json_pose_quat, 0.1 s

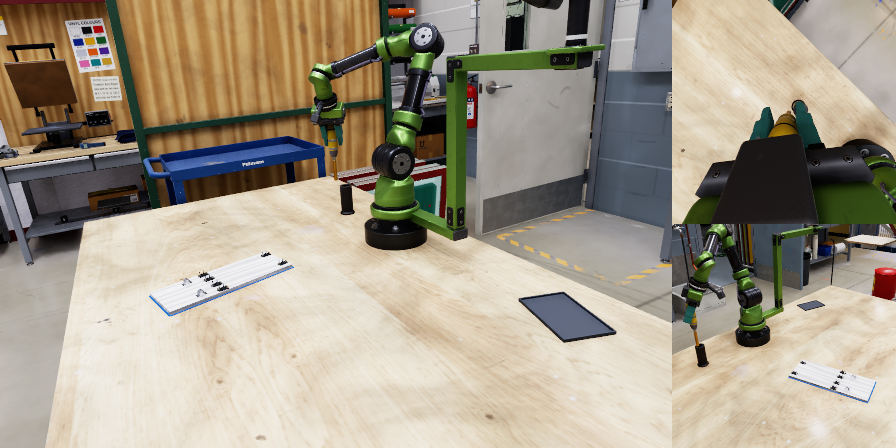R 19 -320 238, -25 -33 -91, -79 61 0, 33. Camera 621 1013 473, -38 -86 -33, -90 43 -8
{"arm": {"position": [0.019, -0.320, 0.238], "rotation": [0.191, 0.431, -0.877, 0.094], "gripper": 0.033}}

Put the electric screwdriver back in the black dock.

{"arm": {"position": [0.011, -0.314, 0.238], "gripper": 0.000}}
